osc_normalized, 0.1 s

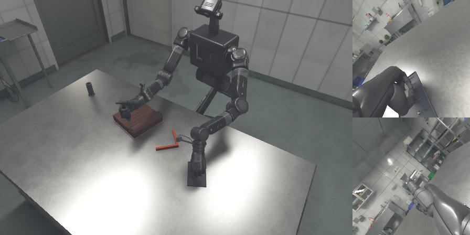R 763 23 222, 64 77 4, 77 -64 6, 0, tips 67 94 79, 22 47 75, 5 41 72, -11 38 70, -29 45 72. L 684 433 13, 4 3 -100, -77 -63 -5, 0, tips 17 -39 106, 19 -52 108, 6 -45 64, -10 -42 57, -22 -42 52. Base. Camera 1249 845 1059, -53 -51 -68, -69 72 1

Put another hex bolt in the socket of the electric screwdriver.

[0.000, -0.001, 0.012, 0.000, 0.000, 0.000, 1.00, 0.000, 0.000, 0.000, 0.000, 0.000, 0.000, 0.000, 0.000, 0.000, 0.000, 0.000, 0.000, 0.000, 0.000, 0.000, 0.000, 0.000, 0.000, 0.000, 0.000, 0.000, 0.99, 0.000, 0.000, 0.000, 0.000, 0.000, 0.000, 0.000, 0.000, 0.000, 0.000, 0.000, 0.000, 0.000, 0.000, 0.000, 0.000, 0.000, 0.000]
